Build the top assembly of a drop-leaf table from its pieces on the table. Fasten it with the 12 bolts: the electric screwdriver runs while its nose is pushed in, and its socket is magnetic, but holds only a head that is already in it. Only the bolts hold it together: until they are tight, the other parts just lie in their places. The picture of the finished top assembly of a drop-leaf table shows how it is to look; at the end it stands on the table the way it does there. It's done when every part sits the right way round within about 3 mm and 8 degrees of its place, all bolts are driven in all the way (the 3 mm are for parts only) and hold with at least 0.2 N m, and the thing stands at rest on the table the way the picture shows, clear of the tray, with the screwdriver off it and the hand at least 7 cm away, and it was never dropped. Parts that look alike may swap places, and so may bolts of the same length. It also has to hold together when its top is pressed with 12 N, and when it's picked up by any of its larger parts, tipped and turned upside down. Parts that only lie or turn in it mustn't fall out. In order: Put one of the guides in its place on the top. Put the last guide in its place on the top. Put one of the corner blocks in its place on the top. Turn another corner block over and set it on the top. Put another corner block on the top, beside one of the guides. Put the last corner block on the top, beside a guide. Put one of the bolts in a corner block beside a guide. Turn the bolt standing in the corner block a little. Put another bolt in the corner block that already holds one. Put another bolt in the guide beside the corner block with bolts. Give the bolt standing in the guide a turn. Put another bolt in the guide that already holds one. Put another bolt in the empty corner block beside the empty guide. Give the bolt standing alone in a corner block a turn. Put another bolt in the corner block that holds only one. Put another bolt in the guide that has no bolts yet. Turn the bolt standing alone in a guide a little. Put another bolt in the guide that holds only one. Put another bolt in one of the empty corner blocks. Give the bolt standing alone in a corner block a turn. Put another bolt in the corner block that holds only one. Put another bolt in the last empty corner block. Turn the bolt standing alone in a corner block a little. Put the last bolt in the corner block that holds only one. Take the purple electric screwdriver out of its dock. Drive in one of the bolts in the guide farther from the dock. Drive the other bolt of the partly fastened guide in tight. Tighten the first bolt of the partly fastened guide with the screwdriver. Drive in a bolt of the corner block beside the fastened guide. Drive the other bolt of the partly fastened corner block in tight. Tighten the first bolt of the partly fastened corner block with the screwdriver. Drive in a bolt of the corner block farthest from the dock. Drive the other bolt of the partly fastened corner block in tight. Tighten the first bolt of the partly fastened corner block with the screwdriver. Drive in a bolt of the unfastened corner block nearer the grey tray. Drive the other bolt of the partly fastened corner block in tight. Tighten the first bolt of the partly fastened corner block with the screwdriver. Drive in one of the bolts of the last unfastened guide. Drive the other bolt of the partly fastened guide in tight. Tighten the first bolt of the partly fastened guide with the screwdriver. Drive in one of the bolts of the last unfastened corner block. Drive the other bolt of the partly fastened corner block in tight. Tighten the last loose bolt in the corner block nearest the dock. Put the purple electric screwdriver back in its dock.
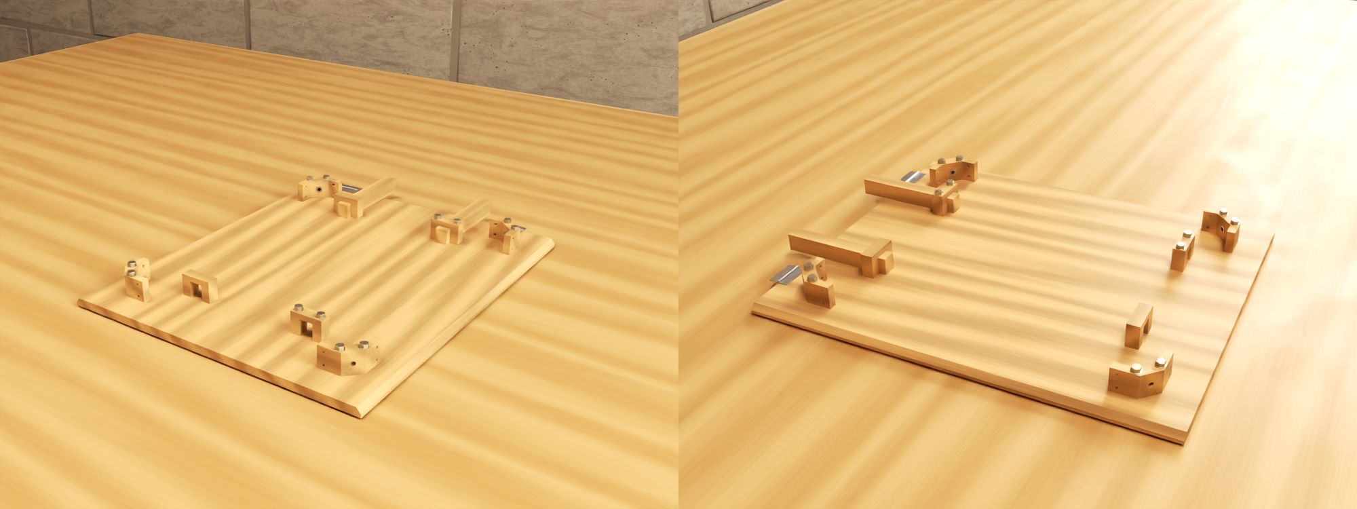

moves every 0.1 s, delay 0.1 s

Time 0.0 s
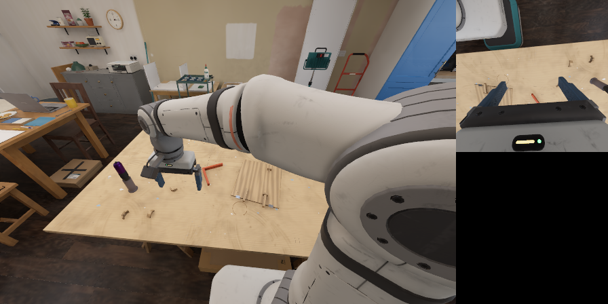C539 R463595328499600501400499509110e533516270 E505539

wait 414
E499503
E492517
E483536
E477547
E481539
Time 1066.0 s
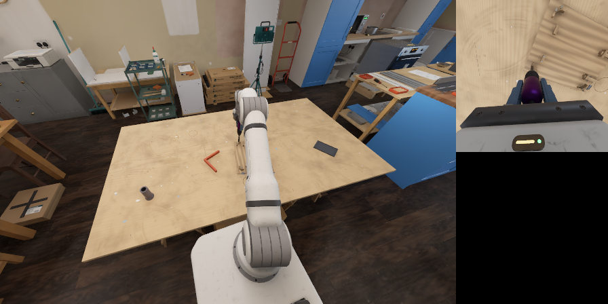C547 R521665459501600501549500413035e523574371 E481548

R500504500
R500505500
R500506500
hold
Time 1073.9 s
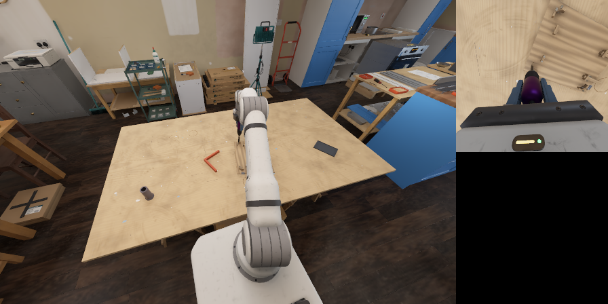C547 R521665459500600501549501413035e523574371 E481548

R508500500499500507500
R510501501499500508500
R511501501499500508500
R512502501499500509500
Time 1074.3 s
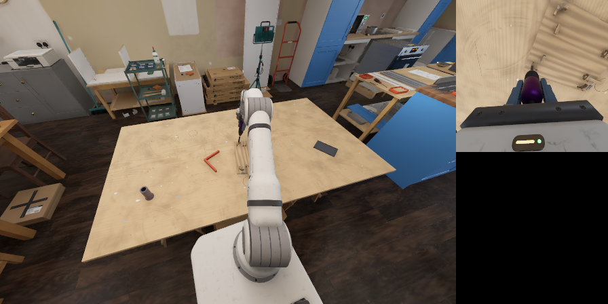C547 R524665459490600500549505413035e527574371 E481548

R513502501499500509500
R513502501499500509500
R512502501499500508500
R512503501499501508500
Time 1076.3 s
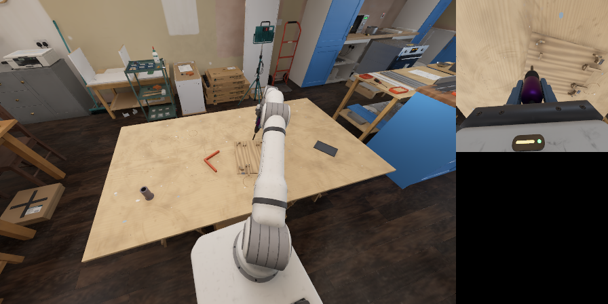C547 R555660460487599499533503406035e543580371 E481548

R526498499501506490500
R516501499501504494500
R507502500500502497500
hold
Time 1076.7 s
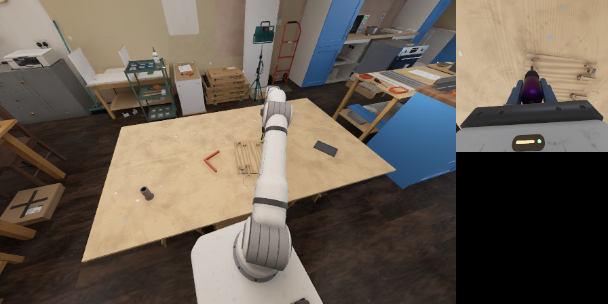C547 R564659459500600501526501403035e545578370 E481548

hold
hold
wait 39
R502500500
R505501500
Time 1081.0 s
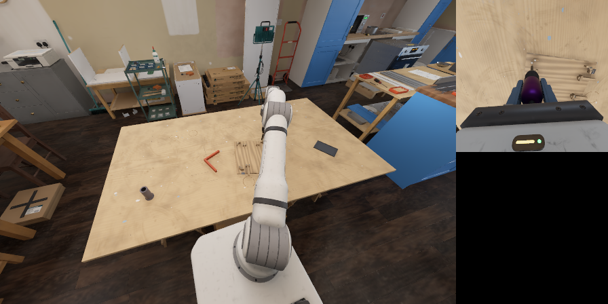C547 R564660459500600500525500403035e544579370 E481548

R507503501
R507502501
R505502501
R503501500
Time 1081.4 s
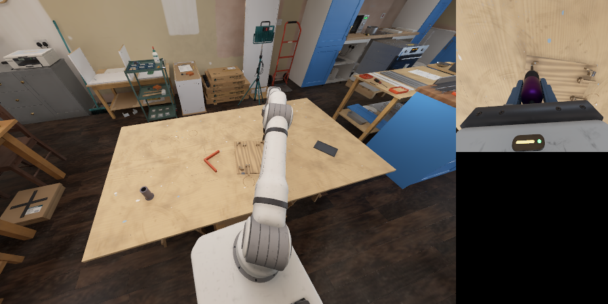C547 R567661460500600500525500403035e546581371 E481548

R501501500
R500501500
hold
R500500500
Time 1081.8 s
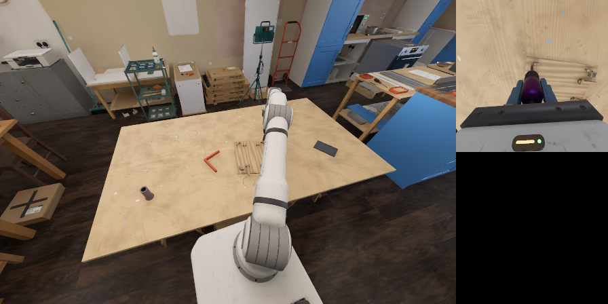C547 R567662460500600500525500403035e546582371 E481548

R500500500
R500501499
R500501499
R500502499
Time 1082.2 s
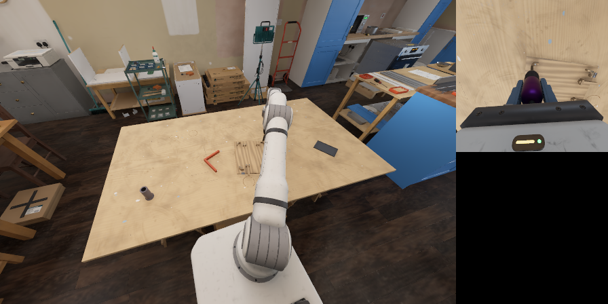C547 R567663460500600500525500403035e546582371 E481548

R500503500
R500504500
R500504500
R500504499
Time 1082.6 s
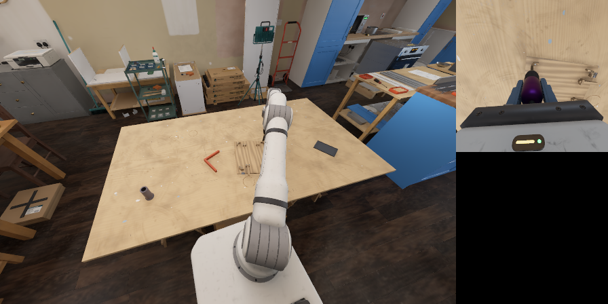C547 R567663460500600500525500403035e546582372 E481548

hold
hold
R500504500
hold
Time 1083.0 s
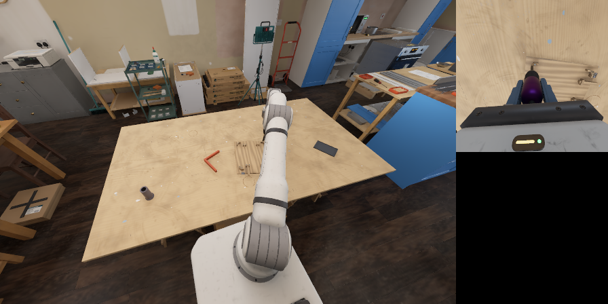C547 R567663460500600500525500403035e546582372 E481548

hold
hold
hold
hold
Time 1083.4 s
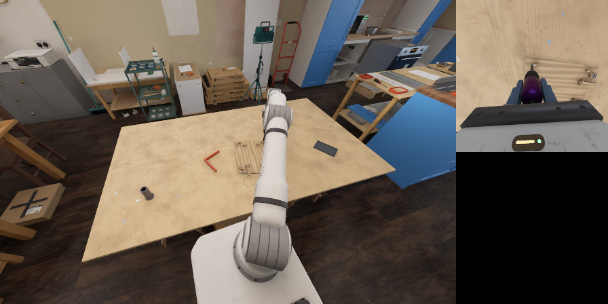C547 R567663460501600500525500403035e546582372 E481548

hold
hold
hold
hold
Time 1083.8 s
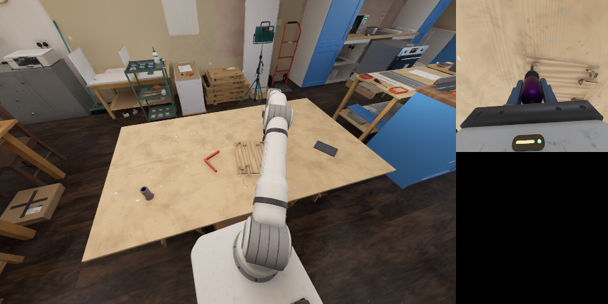C547 R567663460500600501525501403035e546582372 E481548

R500503500
hold
hold
hold
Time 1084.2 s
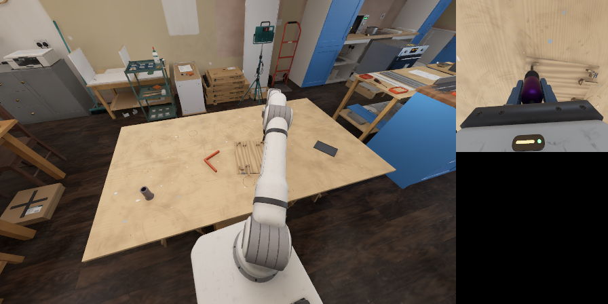C547 R567664460500600501525500403035e546583372 E481548

hold
hold
hold
hold
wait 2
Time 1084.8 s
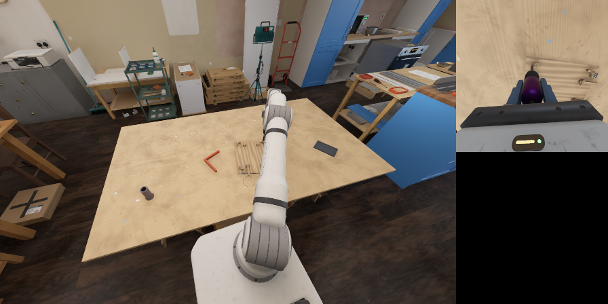C547 R567664460500600501525500403035e546583372 E481548

hold
R500504499
hold
R500504500
R500505500
hold
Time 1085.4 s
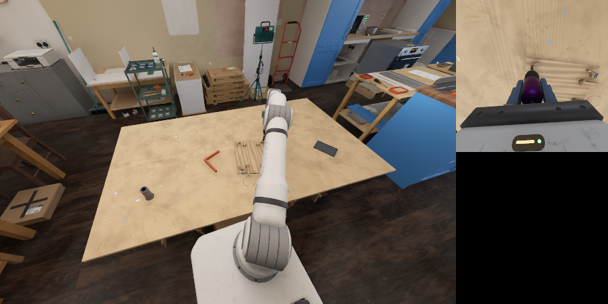C547 R567664460500600501525501403035e546582372 E481548

hold
hold
hold
hold
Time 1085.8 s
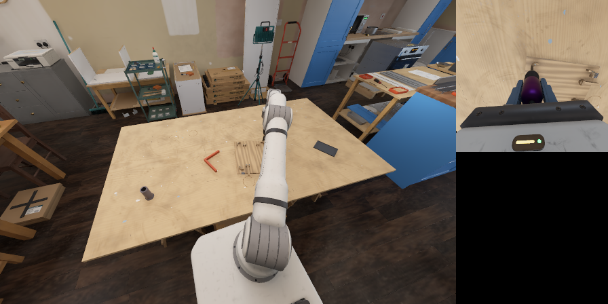C547 R567664460500600501525500403035e546583372 E481548

R500505500
hold
hold
hold
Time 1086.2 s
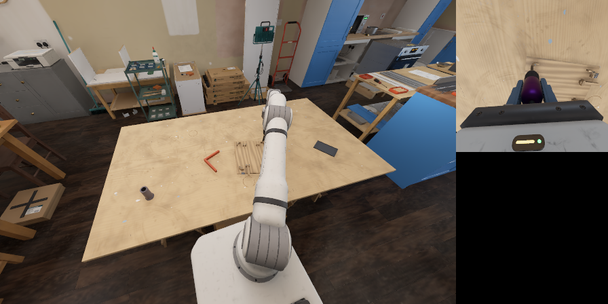C547 R567664460500600500525500403035e546583372 E481548

hold
hold
hold
hold
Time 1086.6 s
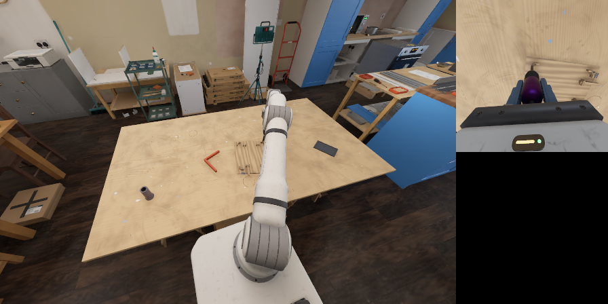C547 R567664460500600500525500403035e546583372 E481548

hold
hold
hold
hold
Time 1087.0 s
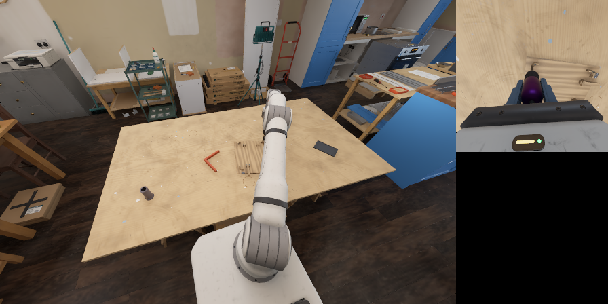C547 R567664460500600500525500403035e546583372 E481548

R501505499
hold
hold
R500504500
